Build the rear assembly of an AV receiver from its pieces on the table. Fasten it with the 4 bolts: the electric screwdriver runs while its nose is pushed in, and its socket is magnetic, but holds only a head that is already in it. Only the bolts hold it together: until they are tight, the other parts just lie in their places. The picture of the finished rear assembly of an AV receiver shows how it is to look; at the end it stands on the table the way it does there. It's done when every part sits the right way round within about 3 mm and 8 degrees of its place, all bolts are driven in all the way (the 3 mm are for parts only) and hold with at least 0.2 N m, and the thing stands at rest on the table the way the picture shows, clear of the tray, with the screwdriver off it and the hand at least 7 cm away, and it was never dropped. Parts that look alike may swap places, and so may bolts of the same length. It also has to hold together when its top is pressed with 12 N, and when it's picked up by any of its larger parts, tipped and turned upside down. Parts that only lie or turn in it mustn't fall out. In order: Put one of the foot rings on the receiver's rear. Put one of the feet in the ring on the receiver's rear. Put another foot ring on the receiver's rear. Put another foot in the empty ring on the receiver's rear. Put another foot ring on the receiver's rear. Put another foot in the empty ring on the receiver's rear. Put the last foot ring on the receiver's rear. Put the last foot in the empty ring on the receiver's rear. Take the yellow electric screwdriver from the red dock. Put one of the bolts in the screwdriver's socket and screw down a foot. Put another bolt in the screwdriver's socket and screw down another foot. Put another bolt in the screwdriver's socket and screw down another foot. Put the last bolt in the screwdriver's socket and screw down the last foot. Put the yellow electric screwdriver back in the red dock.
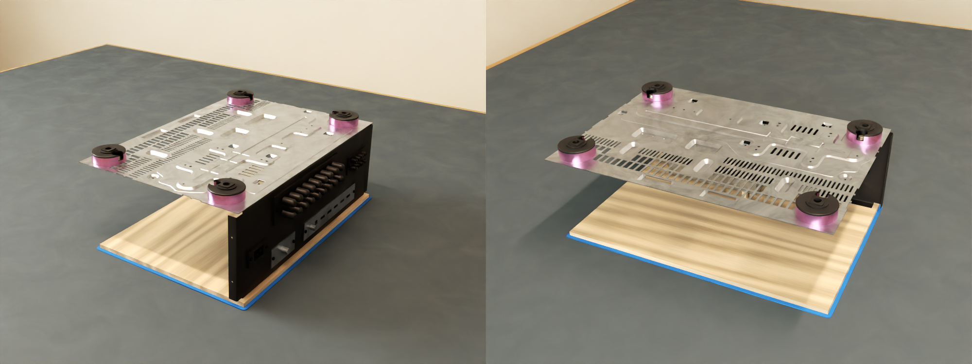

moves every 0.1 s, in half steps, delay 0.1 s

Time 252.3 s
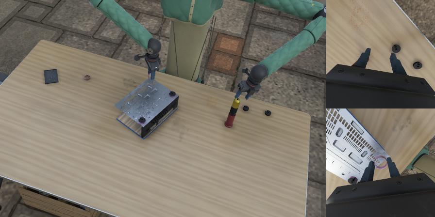C552 R507860591500600500466500594036e413737644 L637871564484599505597514518057e739772636

L557554512495494477500
L529544508497496489500
L507528504
L499512502
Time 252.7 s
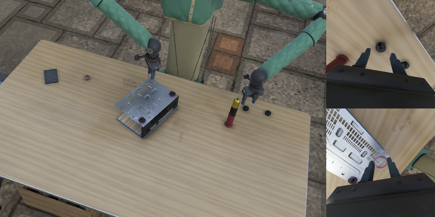C552 R507860592500600500466500594036e413737644 L649883566499600501597501522057e739774637

L497498501
hold
hold
hold
